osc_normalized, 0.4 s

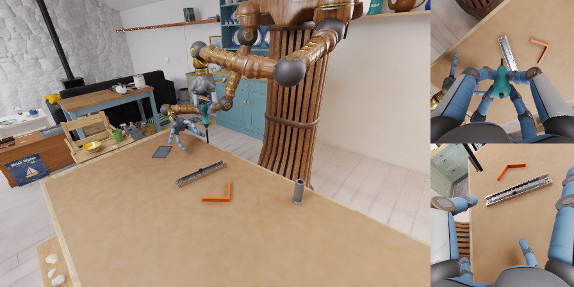R 582 -310 122, 6 86 -51, 29 -51 -81, 139, tips 0 -82 179, 146 0 158, 0 77 179, -146 0 158. L 588 -125 361, 0 0 -100, -19 98 0, 29, tips 0 23 178, 25 0 178, 0 -26 177, -24 0 178. Base. Camera 1251 656 737, -59 -64 -49, -71 70 -7

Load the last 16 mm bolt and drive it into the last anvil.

[0.042, -0.273, -0.025, -0.340, 0.242, -0.159, -0.13, 0.000, 0.055, 0.000, 0.000, 0.000, 0.000, 0.000, -0.086, 0.000, 0.000, 0.000, 0.000, 0.071, -0.282, 0.464, 0.000, 0.000, 0.000, 0.85, 0.000, 0.000, 0.000, 0.000, 0.000, 0.000, 0.000, 0.000, 0.000, 0.000, 0.000, 0.000, 0.000, 0.000, 0.000]
